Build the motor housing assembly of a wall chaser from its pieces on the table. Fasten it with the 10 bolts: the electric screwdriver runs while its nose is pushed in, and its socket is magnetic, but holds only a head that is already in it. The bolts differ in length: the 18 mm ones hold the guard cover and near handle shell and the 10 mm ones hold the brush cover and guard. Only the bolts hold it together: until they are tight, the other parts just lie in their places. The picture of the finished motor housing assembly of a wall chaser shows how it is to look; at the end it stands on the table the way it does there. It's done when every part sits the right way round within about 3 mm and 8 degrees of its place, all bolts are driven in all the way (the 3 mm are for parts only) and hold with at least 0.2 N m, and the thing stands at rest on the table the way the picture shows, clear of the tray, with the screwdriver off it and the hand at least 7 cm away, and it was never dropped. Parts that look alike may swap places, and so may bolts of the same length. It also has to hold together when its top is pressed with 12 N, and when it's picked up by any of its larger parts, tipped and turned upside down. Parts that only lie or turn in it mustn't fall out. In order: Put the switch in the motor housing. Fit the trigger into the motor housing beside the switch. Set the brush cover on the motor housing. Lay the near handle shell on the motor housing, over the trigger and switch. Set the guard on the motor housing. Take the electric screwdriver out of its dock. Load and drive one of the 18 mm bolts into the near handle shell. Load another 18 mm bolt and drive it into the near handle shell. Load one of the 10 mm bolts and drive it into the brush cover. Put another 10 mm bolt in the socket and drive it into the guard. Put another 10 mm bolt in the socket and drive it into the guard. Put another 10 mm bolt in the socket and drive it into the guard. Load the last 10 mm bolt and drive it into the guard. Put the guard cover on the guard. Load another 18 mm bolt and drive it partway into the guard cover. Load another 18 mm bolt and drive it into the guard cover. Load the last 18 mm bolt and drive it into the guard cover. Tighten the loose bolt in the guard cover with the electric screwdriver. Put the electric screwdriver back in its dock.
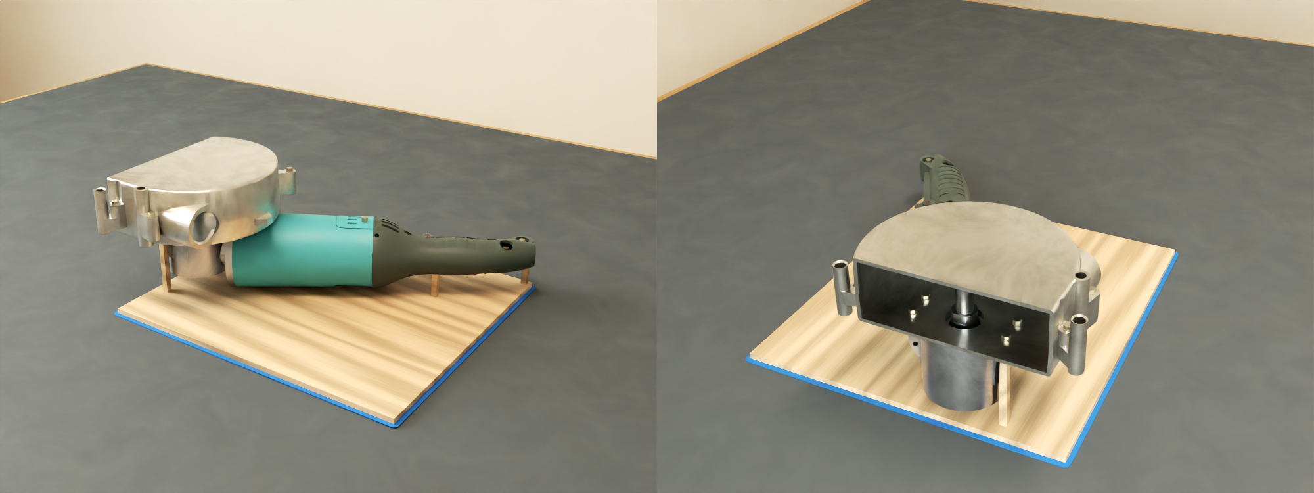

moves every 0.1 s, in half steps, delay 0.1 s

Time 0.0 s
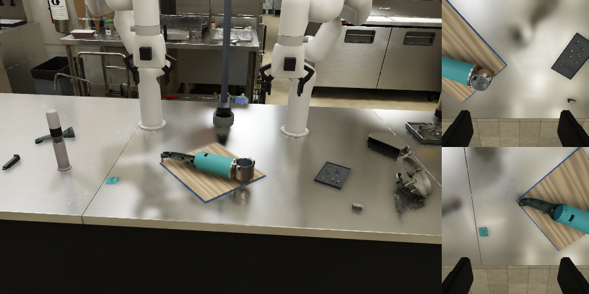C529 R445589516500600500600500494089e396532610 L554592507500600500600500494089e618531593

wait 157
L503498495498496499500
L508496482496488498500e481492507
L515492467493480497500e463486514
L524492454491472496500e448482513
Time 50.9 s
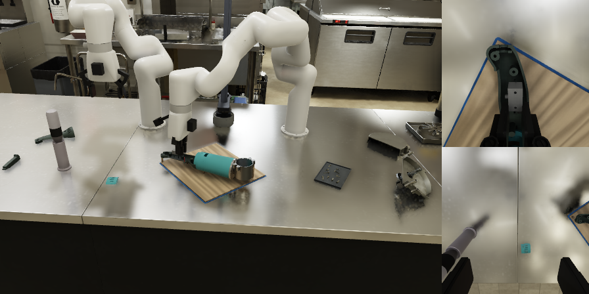C529 R403605528500600500600500494089e381547632 L467651517497600501539500592014e555545558

L500508500
L500508500
L500508500
L500506500
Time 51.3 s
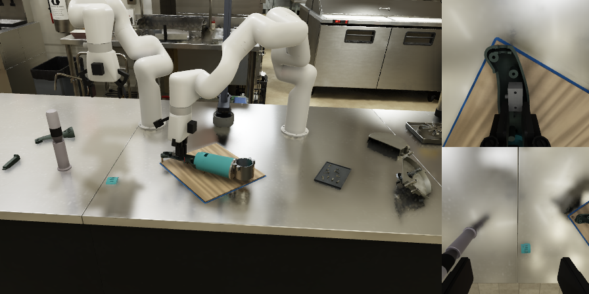C529 R403605528500600500600500494089e381547632 L467653517497600501539500592014e555545558

hold
L500500500
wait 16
L500502500
hold
hold
L500504500
hold
hold
hold
hold
hold
hold
hold
hold
hold
hold
hold
hold
hold
L500504500500500500514
L500504500500500500507
hold
hold
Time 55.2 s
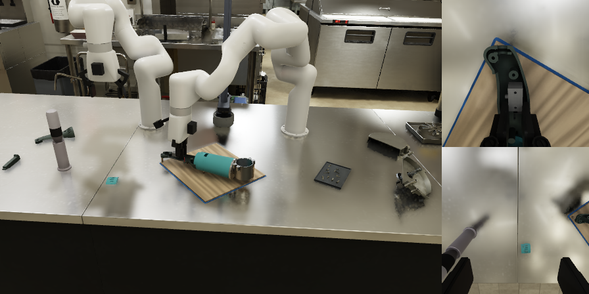C529 R403605528500600500600500494089e381547632 L467653516497600501539500592016e555545557

hold
L501502503
L501500503
L501496503
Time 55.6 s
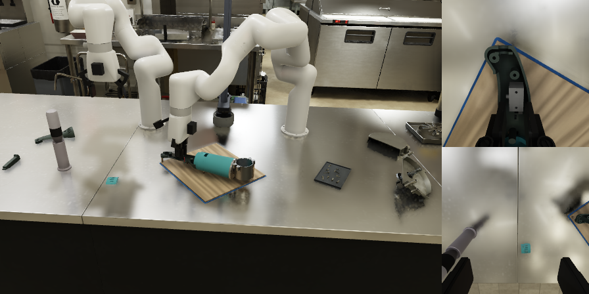C529 R403605528500600500600500494089e381547632 L467653516497600501539500592021e555545557

L499492502
L500484500
L499474497500500500540
L499464497500500500540
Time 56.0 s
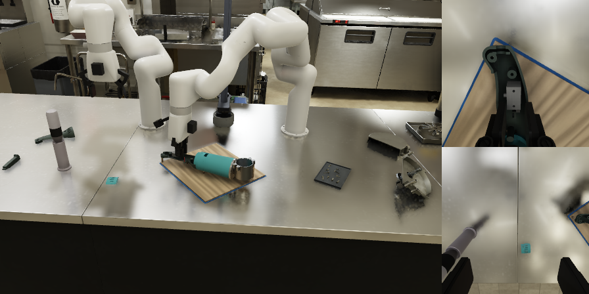C529 R403605528500600500600500494089e381547632 L467651517497600501539500592021e555544558

L501458498500500500540
L501454498500500500540
L500458500500500500538
L501470503
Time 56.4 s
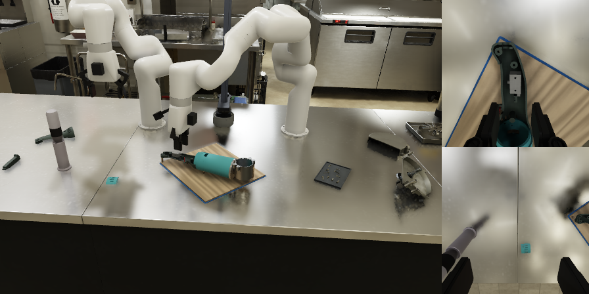C529 R403605528500600500600500494089e381547632 L467642516497600501539500592046e558542561

L500478500
L501488498
hold
L500498500
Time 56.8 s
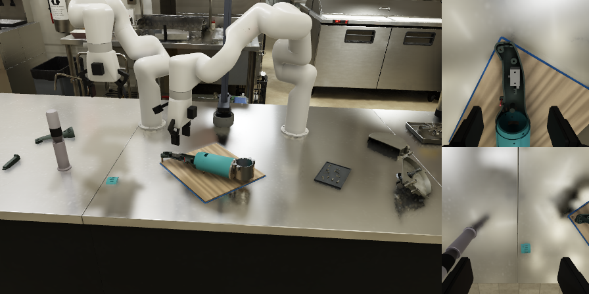C529 R403605528500600500600500494089e381547632 L468639517497600501539500592070e559541561

hold
hold
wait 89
R498498499500502500500 L504498500500498500500
R494496499500506500500 L514496498500494500500
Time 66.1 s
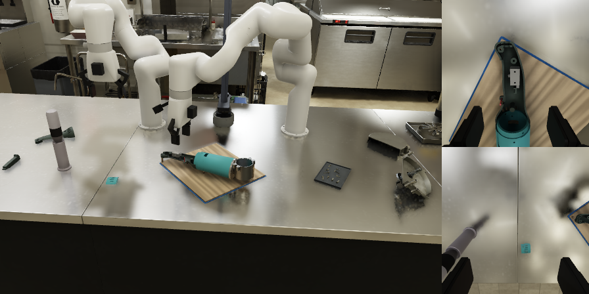C529 R403605528500600500600500494089e382547632 L468638517497600501539500592070e559540562

R488492497500512500500 L530490496500490500500
R480488495500518500500 L553484496500482500500
R474486494500526500500 L571478495501476498500
R467486496500534500500 L587474492501470498500
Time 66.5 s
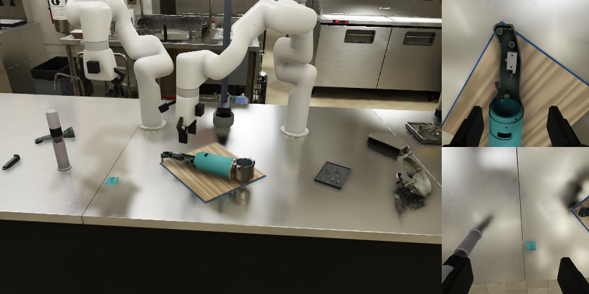C529 R399603527500600500598500481089e384545633 L478635516498600501527500596070e565536566

R464488497500536500500 L596472492503466499500
R462490496500538500500 L603472493503464499500
R463492494500538500500 L602472495501466498500
R463492494500536500500 L602472495501466498500
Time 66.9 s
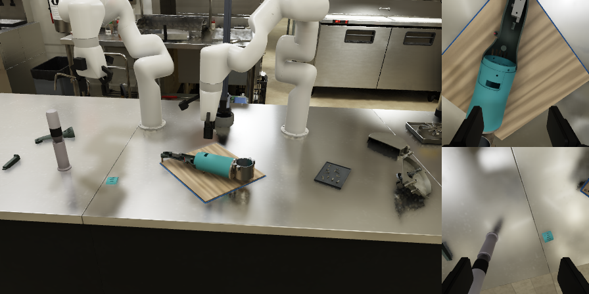C529 R391601526501600500589500455089e388543633 L498629515498600501503499600070e576529578

R460494495500538500500 L603470493501466498500
R463496494500538500500 L602470495501466498500
R463496494500538500500 L604472495501466498500
R463494494499536502500 L602472495501466498500
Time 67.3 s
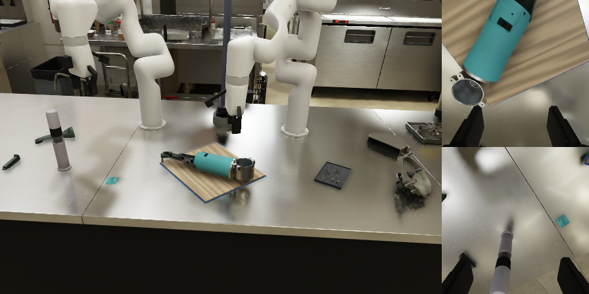C529 R384599525501600500574500433089e392540631 L520623513498600500478499598070e584526591

R461496493499538502500 L602472495501466498500
R461496493500538500500 L598470493501466498500
R463498494500538500500 L600472494501464498500
R463498494500538500500 L598470493501466498500
